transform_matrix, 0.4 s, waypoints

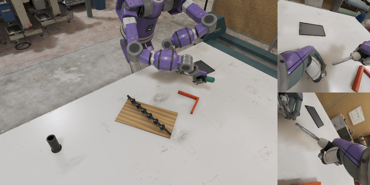R 608 -12 806, 38 2 -92, -8 100 -1, 0, tips 35 64 103, 20 38 68, 6 37 67, -10 35 61. L 440 -16 789, 67 -41 -62, -11 -88 46, 0, tips 18 -41 106, 19 -53 108, 7 -45 63, -10 -43 56. Base. Camera 1149 -800 1596, -61 39 -69, 53 85 1
right matrix: -0.922 -0.082 0.380 0.608 -0.080 0.997 0.021 -0.012 -0.380 -0.011 -0.925 0.806; gripper: 0.000; thumb: 0.035 0.064 0.103; index: 0.020 0.038 0.068; middle: 0.006 0.037 0.067; ring: -0.010 0.035 0.061
left matrix: 0.731 -0.108 0.674 0.440 0.246 -0.880 -0.408 -0.016 0.637 0.463 -0.616 0.789; gripper: 0.000; thumb: 0.018 -0.041 0.106; index: 0.019 -0.053 0.108; middle: 0.007 -0.045 0.063; ring: -0.010 -0.043 0.056
base: 0.000 0.000 0.000

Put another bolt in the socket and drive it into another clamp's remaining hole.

right matrix: -0.923 -0.085 0.375 0.597 -0.080 0.996 0.028 -0.009 -0.376 -0.004 -0.927 0.797; thumb: 0.034 0.064 0.102; index: 0.022 0.046 0.057; middle: 0.006 0.045 0.060; ring: -0.010 0.045 0.054
left matrix: 0.731 -0.107 0.674 0.440 0.246 -0.880 -0.407 -0.016 0.636 0.463 -0.617 0.786; thumb: 0.019 -0.046 0.104; index: 0.020 -0.049 0.105; middle: 0.007 -0.045 0.062; ring: -0.010 -0.042 0.056
base: 0.000 -0.001 0.001
